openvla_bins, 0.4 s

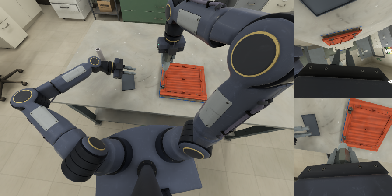R 102 -189 569, -1 44 90, 99 -12 7, 34. L -83 -167 702, 91 6 41, 2 -99 10, 17. Base. Camera 689, 0 -46 -89

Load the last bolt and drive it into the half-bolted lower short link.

134 150 146 128 128 128 2 73 149 86 170 82 190 58 128 128 128
